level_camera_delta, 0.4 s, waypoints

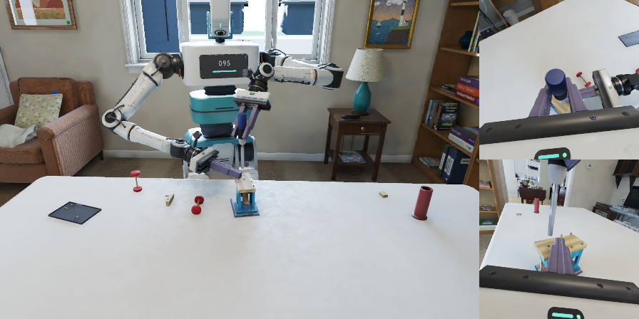R -6 525 1053, 88 20 -43, -44 0 -90, 0. L 2 376 1055, -33 71 -62, -88 1 48, 30. Base. Camera 642, 0 40 91, 100 0 0

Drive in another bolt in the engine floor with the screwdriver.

R500502500500500501502 L506499469500500500470 B500500500
